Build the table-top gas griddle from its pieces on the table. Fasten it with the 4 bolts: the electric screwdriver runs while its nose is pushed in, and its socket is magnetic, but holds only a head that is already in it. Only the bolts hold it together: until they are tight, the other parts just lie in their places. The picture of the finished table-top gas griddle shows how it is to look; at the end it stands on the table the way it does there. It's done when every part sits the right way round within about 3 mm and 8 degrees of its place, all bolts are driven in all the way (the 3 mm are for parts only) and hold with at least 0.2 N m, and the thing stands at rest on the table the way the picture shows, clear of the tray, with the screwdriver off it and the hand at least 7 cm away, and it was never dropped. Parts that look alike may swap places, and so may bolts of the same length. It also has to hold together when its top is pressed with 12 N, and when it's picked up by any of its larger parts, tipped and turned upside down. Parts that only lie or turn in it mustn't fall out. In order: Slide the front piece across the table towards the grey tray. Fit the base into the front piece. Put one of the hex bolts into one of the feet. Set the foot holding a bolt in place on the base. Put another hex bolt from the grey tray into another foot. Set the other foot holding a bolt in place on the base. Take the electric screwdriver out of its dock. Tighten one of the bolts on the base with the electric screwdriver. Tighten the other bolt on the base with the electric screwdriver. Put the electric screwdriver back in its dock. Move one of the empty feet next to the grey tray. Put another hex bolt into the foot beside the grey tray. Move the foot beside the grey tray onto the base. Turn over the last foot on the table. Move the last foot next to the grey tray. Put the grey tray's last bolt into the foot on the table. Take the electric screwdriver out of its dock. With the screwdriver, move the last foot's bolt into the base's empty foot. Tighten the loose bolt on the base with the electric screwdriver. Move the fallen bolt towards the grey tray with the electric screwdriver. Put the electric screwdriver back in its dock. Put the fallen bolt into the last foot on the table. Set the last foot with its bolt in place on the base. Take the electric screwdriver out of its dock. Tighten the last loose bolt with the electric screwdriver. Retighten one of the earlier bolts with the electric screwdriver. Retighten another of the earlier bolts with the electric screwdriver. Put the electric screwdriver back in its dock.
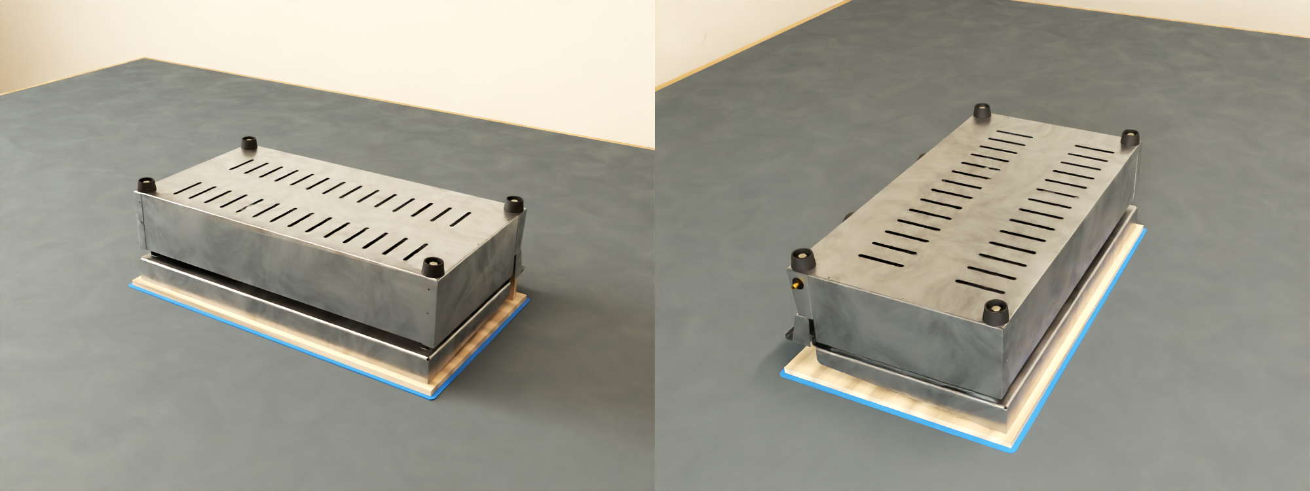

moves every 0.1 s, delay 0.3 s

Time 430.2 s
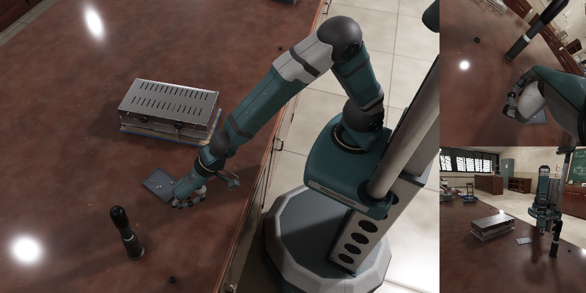C551 R476724386500600500406500465004t518532607i518559608m506543570e566615422

R482494527500506500500
R481495527500506500500
R481494527500506500500
R482493527500505500500
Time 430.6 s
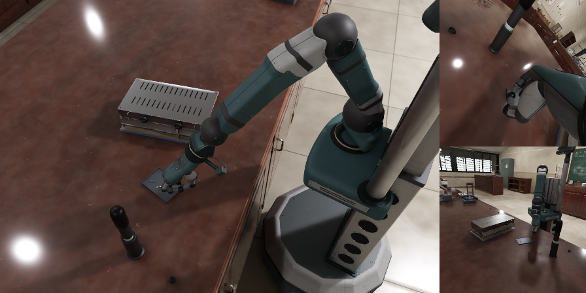C551 R469721396500600500403500474004t518532607i518559608m506543570e564615426

R482493528501505501500
R482494528500505501500
R482494527500506500500
R483494526500505500500
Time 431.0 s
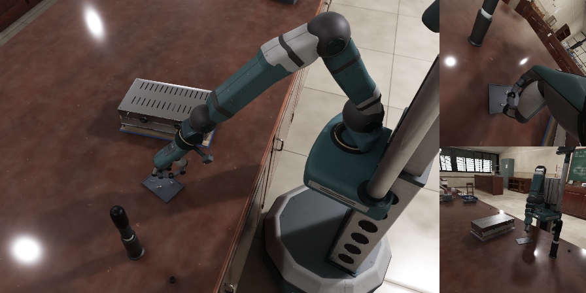C551 R462719406500600500402500480004t518532607i518559608m506543570e561617429

R483493527500505500500
R482493527500505500500
R482494527500505500500
R482494526500505501500
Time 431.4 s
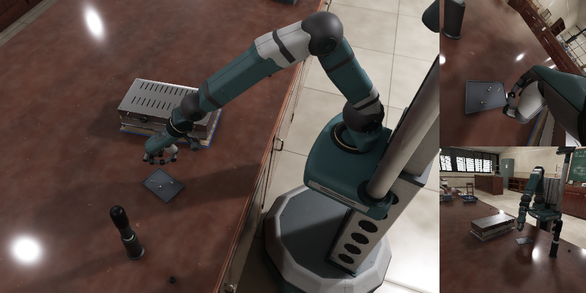C551 R455716416500600500401500488004t518532607i518559608m506543570e558618432

R483493526500505501500
R482493526500504500500
R481494527500504500500
R481494527500504500500
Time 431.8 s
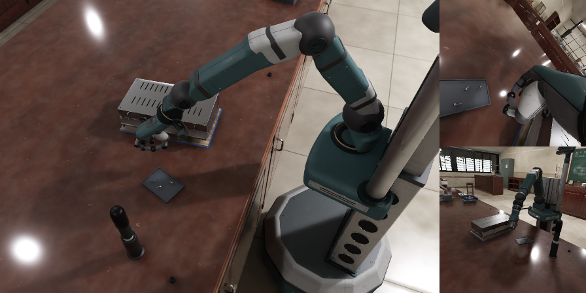C551 R446713428500600500400500496004t518532607i518559608m506543570e554621435

R482493527500505500500
R482493527500504501500
R483494527500504501500
R483495526500504500500
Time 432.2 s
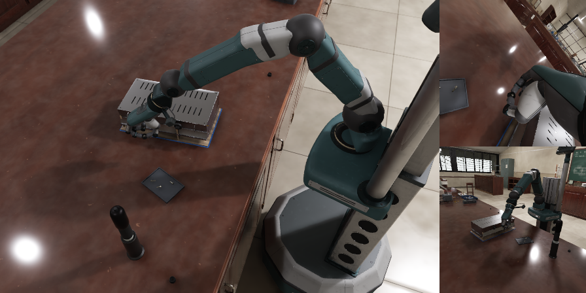C551 R439711439500600500400500503004t518532607i518559608m506543570e550624439

R482494525500504500500
R482493525500504500500
R484492526500504501500
R484491526500504501500
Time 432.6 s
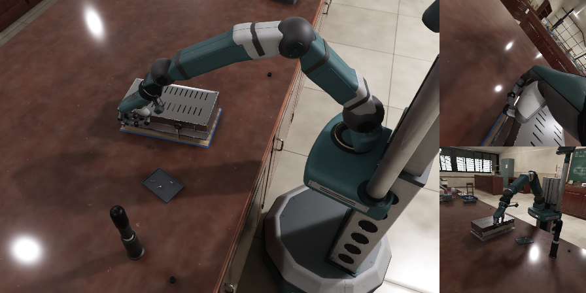C551 R431708449501600500400501508004t518532607i518559608m506543570e545629442

R483492526500503500500
R482493525500503500500
R483494525500503501500
R485496523500503501500
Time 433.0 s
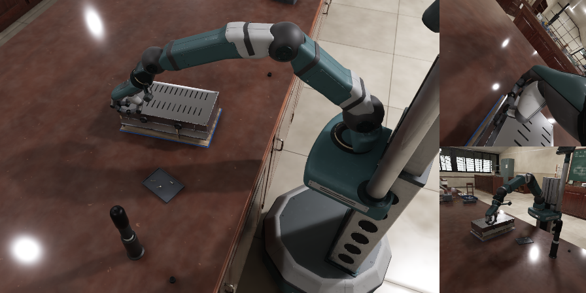C551 R425705458500600500401500513004t518532607i518559608m506543570e540635446

R488501517
R492507511500501500500
R496510505
R499510502
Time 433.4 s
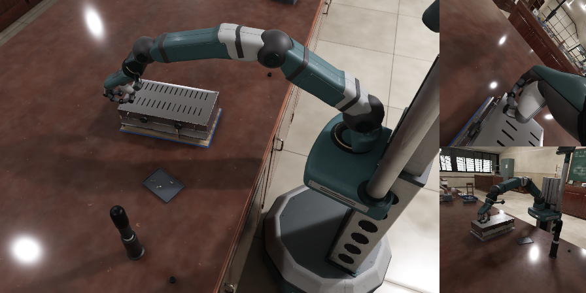C551 R418704467500600500402500517004t518532607i518559608m506543570e535643450

R500506500500500501500
hold
hold
hold
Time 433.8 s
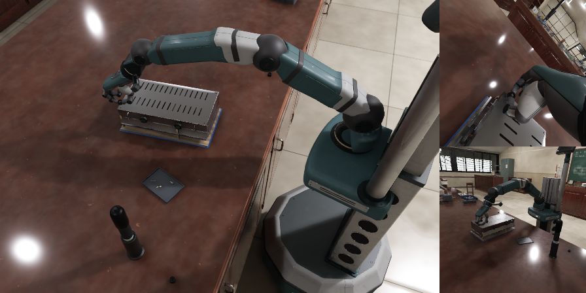C551 R418708468500600500402500518004t518532607i518559608m506543570e533645451

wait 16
R500501500
R501503501
R501505501
R500505500
R500505500
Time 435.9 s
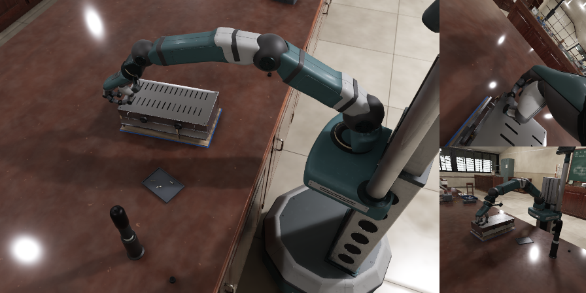C551 R418708468500600500402500518004t518532607i518559608m506543570e534645451

R500504500
R499503500
R498502499
R498502499
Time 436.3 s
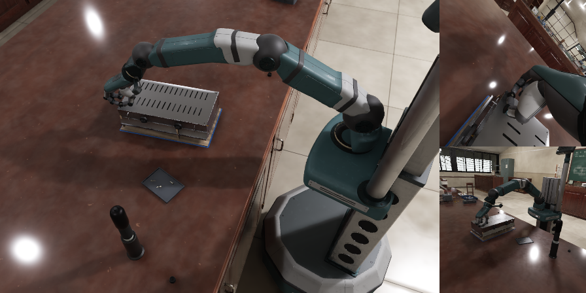C551 R418710468500600500402499518004t518532607i518559608m506543570e533645451

R499501499
R499501499
R498500499
hold
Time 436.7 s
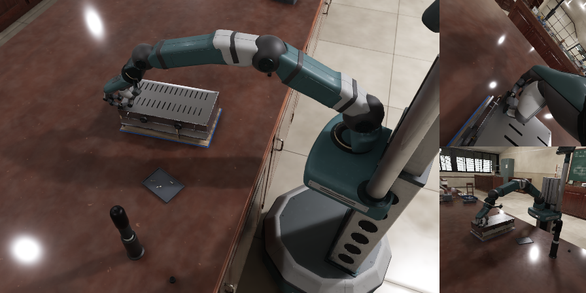C551 R417711468500600500402500518004t518532607i518559608m506543570e533646451

R500499499
R502499500
hold
R500500502
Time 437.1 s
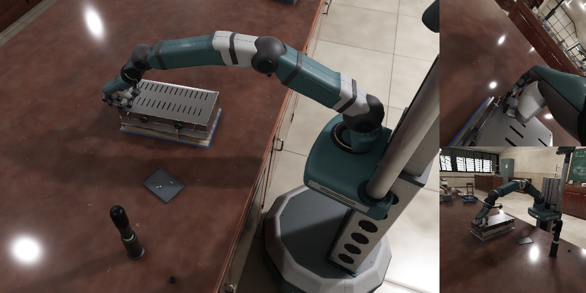C551 R417711467500600500402500518004t518532607i518559608m506543570e532647451

R499500502
R499500501
hold
R500500499
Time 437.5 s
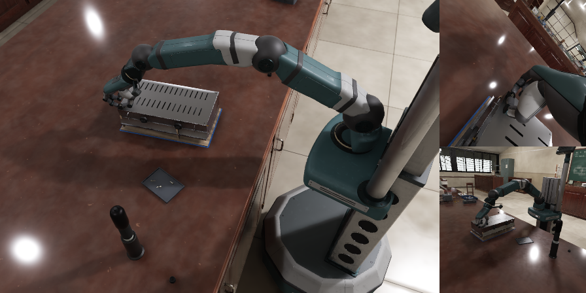C551 R417711468500600500402500518004t518532607i518559608m506543570e532647451

R500500499
R500500499
hold
hold
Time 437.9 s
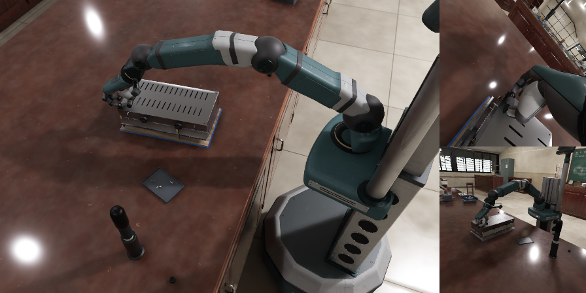C551 R417711468500600500402500518004t518532607i518559608m506543570e532647451

hold
hold
hold
Ri500499500
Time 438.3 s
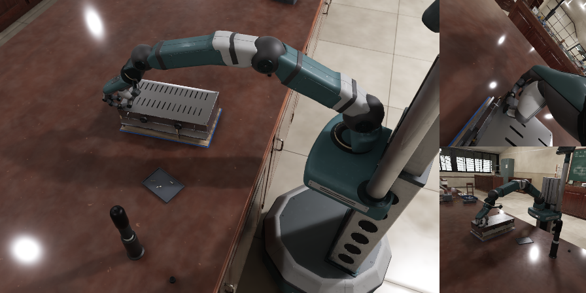C551 R417711467500600500402499518004t518532607i518559608m506543570e532647451

Rt500499500i500501500
Rt500497500i500503500
Rt500494500i500505500
Rt500493501i499508499m500500502
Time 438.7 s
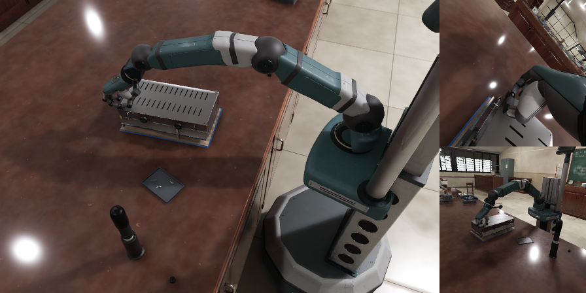C551 R417711467500600500402499518005t518532607i518559608m506543570e532647451

Rt500497500i499506500m500500503
Ri499503500m500500503
Rm500500502
hold
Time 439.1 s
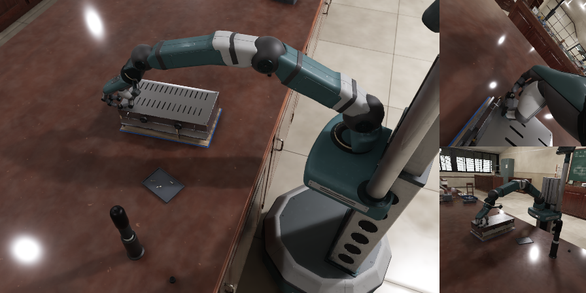C551 R417711467500600500402499518015t518525607i517567608m506543572e532647451

Rm500500501
R500498500
R500496501
R500492501
R500489501
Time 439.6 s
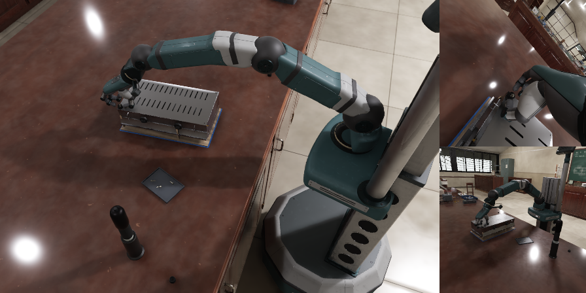C551 R417711467500600500402500518015t518526607i517568608m506543574e532647451

R500487500
R500486500
R501486500
R501488500
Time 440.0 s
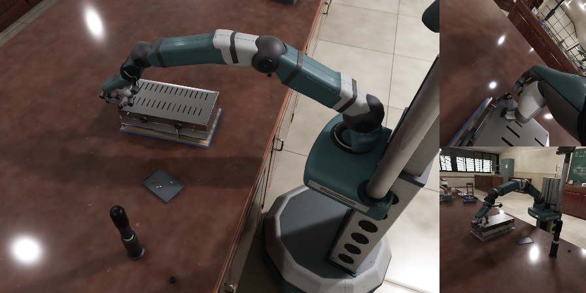C551 R417707468499600500402499518015t518526607i517568608m506543574e533646451

R501493500
R500498500
hold
hold
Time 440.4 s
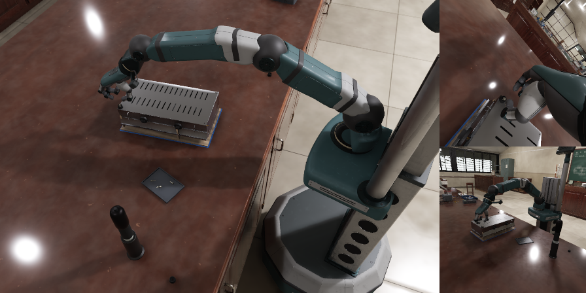C551 R417702468499600500402499518015t518526607i517568608m506543574e533645450

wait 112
R501500499t499499500i500502500
R505504492
R510508483499499500500t499497500i499503500
R513510477499499500500
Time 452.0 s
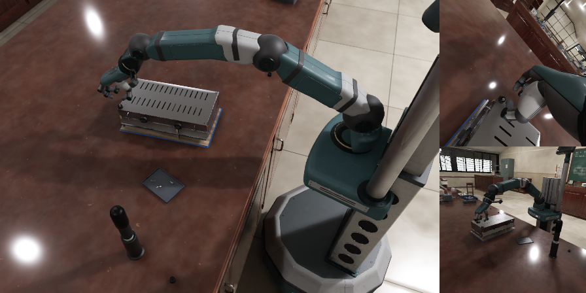C551 R417702468500600500402499518015t517526607i517568608m506543574e533645450

R515511474498499500500t500496500i500504500
R516512472498498500500
R516513471t500497500i500504500
R515513471498498500500t499496500i499503500
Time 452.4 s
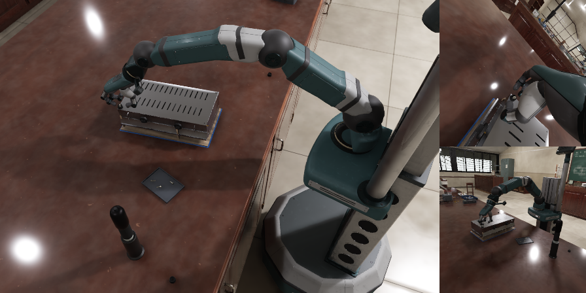C551 R422706459499600498401500516020t517522607i517572608m506543574e537638447

R514514471498498500500t499496500i499504499
R514514470498498500500t499496501i499503500
R514514470498498500500t499496502i499504503
R515513470498498500500t499496504i499503504
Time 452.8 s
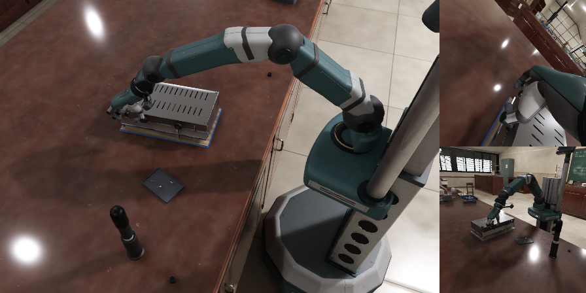C551 R428712447499600496401499514027t516518607i516576608m506543574e542632443

R515512469498498500500t500497504i500504506
R515512470498498500500t500497504i500503504
R515511471498498500500t500497504i500504505
R515512471498498500500t500497505i500503505
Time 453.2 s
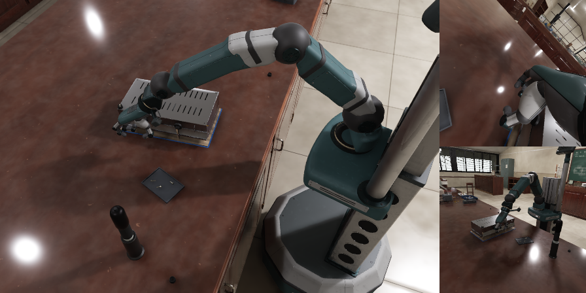C551 R434718435499600493401500510035t515513610i515581612m506543574e544629438

R516513471498498500500i500502504
R516514470498497500500t500497506i500502505
R516513470498497500500t500497505i500502504
R514511473498498500500t500498505i500502504
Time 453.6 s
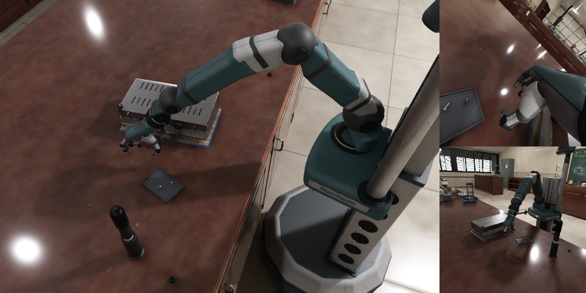C551 R440723423499600490400499507041t515509616i515586619m506543574e547627434

R511509479498498500500
R507505488
R503502495t500498501
hold
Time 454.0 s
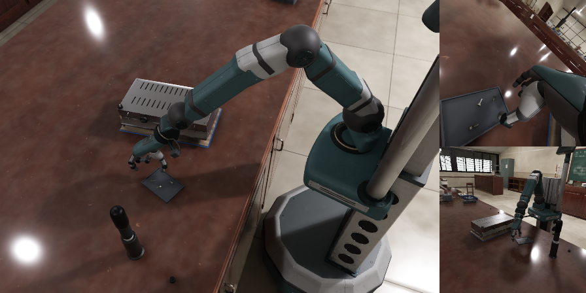C551 R446727413499599488400499504045t515506622i515589624m506543574e548626431

hold
hold
hold
hold
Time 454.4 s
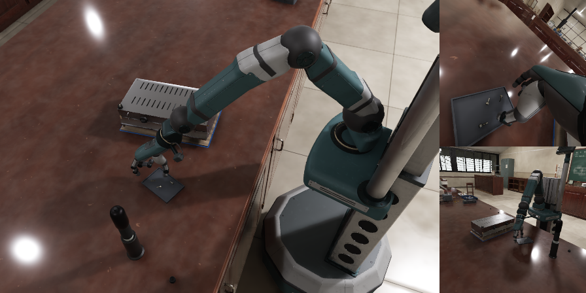C551 R447728411499599487400499504047t515504623i515589624m506543574e548626430

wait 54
R495499496501497501500
R489497491503494503500
R484497486505491504500
R481497484506489505500
R481498484506489506500
R483501485506490505500
